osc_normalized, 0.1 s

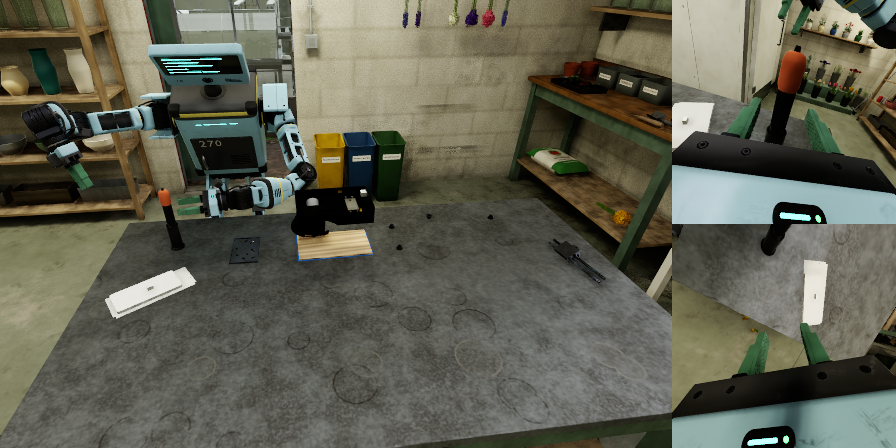R 645 -334 1050, 20 35 -91, 65 65 39, 45. L 586 -88 920, 17 -98 0, -98 -17 0, 62. Base. Camera 1802 300 1593, -84 10 -54, 12 99 0

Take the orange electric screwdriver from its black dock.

[0.000, 0.000, 0.000, 0.000, 0.000, 0.000, 0.19, 0.010, -0.060, 0.001, 0.000, 0.000, 0.000, -0.13, 0.000, 0.000, 0.000]
